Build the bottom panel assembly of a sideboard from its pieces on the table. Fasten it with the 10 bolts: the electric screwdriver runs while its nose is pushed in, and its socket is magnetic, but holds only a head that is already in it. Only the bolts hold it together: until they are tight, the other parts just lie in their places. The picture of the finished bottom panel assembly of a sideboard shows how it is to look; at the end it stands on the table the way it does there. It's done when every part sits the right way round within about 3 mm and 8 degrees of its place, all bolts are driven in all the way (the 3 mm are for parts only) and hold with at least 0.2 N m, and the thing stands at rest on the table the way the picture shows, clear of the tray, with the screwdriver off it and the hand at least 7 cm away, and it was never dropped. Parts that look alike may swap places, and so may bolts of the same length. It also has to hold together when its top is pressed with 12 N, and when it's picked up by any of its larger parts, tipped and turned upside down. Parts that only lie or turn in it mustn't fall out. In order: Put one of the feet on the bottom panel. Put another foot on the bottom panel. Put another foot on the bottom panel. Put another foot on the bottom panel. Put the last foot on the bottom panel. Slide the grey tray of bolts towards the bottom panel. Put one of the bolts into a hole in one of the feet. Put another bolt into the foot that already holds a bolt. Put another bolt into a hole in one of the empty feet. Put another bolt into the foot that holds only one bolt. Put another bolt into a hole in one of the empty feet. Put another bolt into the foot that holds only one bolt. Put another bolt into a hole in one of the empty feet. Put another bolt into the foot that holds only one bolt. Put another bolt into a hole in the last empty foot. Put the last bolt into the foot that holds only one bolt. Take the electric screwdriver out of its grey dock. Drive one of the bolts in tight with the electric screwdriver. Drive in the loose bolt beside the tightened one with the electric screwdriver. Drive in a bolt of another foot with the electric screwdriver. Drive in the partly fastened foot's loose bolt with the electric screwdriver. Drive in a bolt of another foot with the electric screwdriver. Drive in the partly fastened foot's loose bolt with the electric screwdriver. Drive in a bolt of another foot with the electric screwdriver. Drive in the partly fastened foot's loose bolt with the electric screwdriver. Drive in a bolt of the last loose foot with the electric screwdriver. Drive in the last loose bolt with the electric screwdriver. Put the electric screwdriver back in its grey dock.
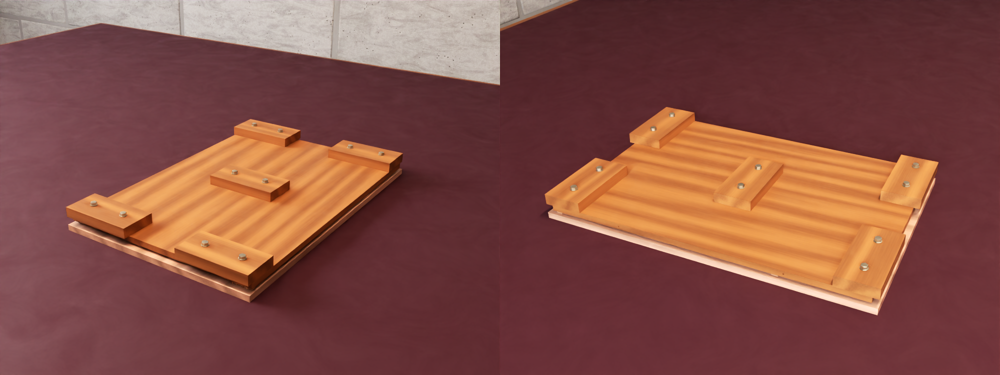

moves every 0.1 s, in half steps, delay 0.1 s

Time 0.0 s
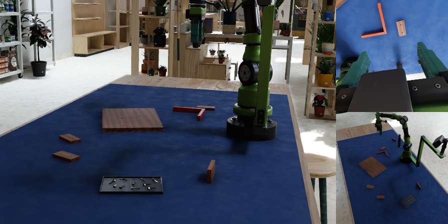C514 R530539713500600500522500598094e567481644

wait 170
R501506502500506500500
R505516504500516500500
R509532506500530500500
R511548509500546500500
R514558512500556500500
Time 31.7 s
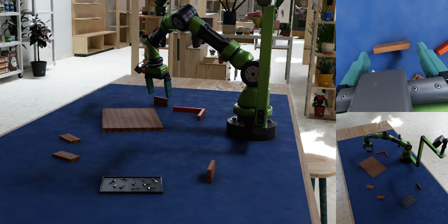C514 R495599731508599509574500433094e519513660

R501502502455500544500
R501504502455500544500
R502504503454500543500
R501504502454500543500
R504506502455500544500
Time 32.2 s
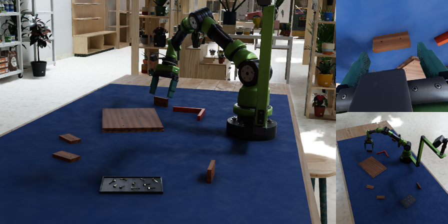C514 R495600731469589466574500433094e534519683

R504506502455500544500
R505504504456500541500
R505502504462502537500
R505502504473502527500
R502502503481500518500
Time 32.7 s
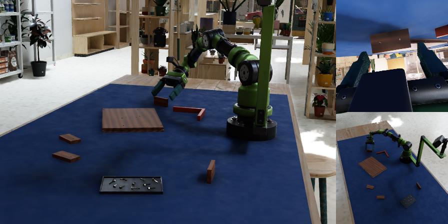C514 R497601732443555438574500432094e548538699

hold
hold
hold
hold
hold
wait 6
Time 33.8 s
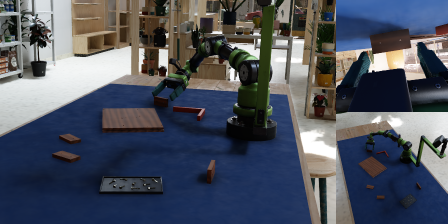C514 R497601733441550436574500432094e549542700

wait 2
R500510500
R500522500500502500500
R501528502
R501528502500502500460
R500518500500502500460
R500506500500500500460
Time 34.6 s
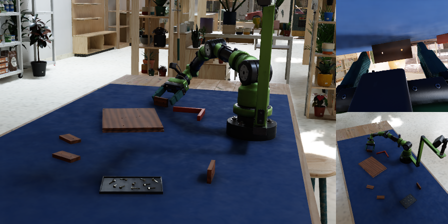C514 R497607733441550437573500431094e549545701

hold
hold
R500500500500500500460
R500500500500500500490
R500500500500500500490
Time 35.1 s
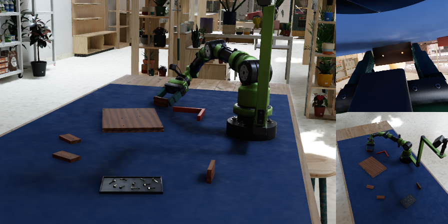C514 R497607733441550437573500432075e549546701

R500500500500500500490
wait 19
R500494500
R500476500
R497458492503498498500
R489448471513490488500
R481450450525480477500
R472462434533474471500
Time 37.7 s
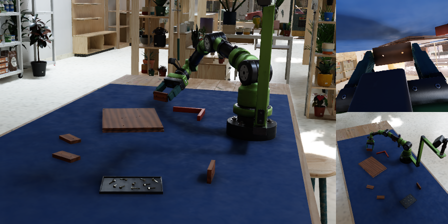C514 R496599730444555438575501434075e547535697

R466474426540470469500
R465482424544468469500
R465484427546470472500
R467488430547470476500
R467492430546470479500
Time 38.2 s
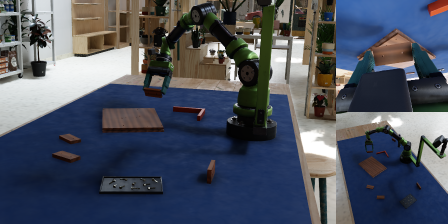C514 R486592708482590460591501459075e531506666

R466496431549470482500
R466500431551470486500
R464504432552470487500
R461510432552470490500
R458514427551470493500
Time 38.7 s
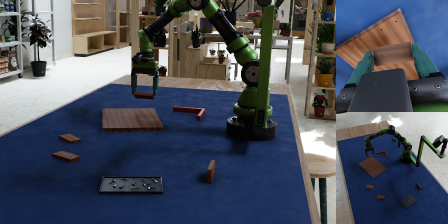C514 R477592688500600505599500487075e528496638

R455516427552470497500
R458520431552472500500
R464526442543476501500
R477532465526484501500
R492530486
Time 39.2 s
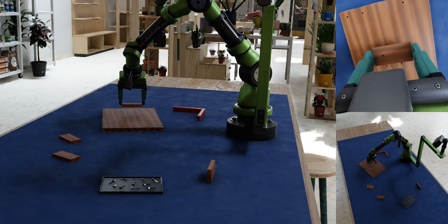C514 R467598671494588548599500513075e524500612

R498518497501498502500
hold
hold
hold
hold
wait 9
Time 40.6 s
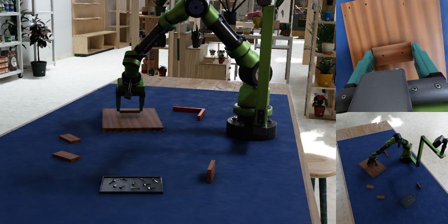C514 R467601670492587549599500515075e523502612

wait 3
R502500496502502499500
R507504483
R509508471500502500500
R507512475
R505516487
R501514494
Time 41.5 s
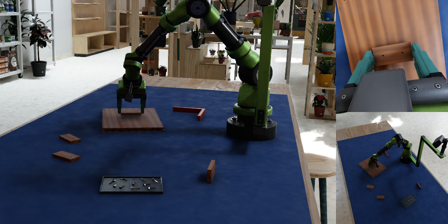C514 R468602665493587550599500513075e524502608

R500510497500500500515
R500506500
hold
hold
hold
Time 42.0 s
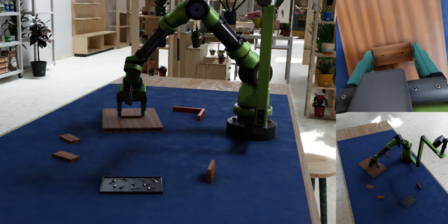C514 R468605665493586550599500514083e523503607

hold
hold
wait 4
Re497506490
hold
hold
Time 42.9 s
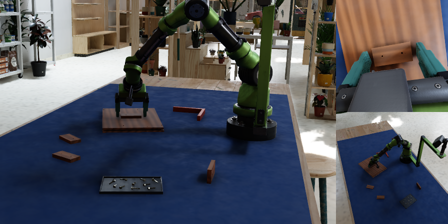C514 R469605665493587550599500513090e523504606

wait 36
R500498500
R500482500
R504464502500502500504
R526452516497510500500
R555448529496518501500
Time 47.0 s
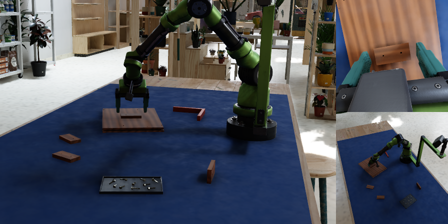C514 R471598666495587549600500510090e527500608

R578454540496524501500
R589462545494528499500
R594468549494530499500
R595470550494530499500
R595474547493532500500
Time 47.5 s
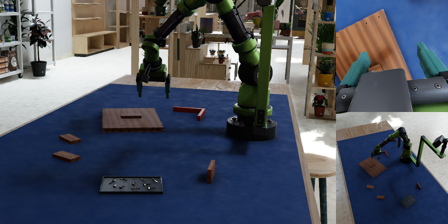C514 R495587679507589544599500484094e539489615

R594478546494532502500
R594480546496530501500
R593482547496530501500
R592484550494532502500
R593486551494532502500
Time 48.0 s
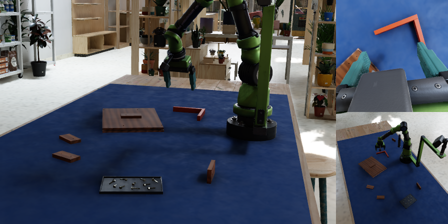C514 R518582692516592536591500458094e549484622

R593490551494530502500
R594492549495530503500
R594494549497532502500
R594498549497532502500
R594502549496532505500
